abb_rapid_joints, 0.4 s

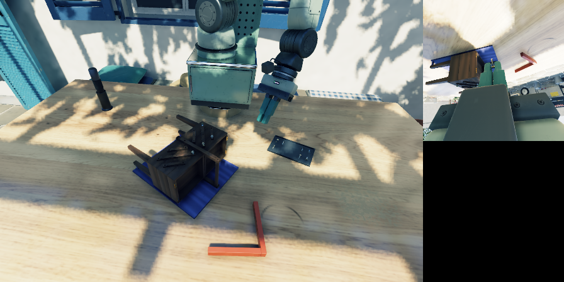R joints -63 35 -14 137 -76 22 -21, 296 153 152, 41 -28 -87, 56 83 0, 6. Camera 816 61 502, -74 -9 -66, -14 99 1
MoveAbsJ [-62.7,35.2,-14.2,137.5,-75.5,22.4,-20.7], vmax, fine, tool0;
g_MoveTo 6.2;

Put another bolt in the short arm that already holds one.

MoveAbsJ [-72.3,42.8,-22.4,142.5,-82.2,40.4,0.3], vmax, fine, tool0;
g_MoveTo 0.0;
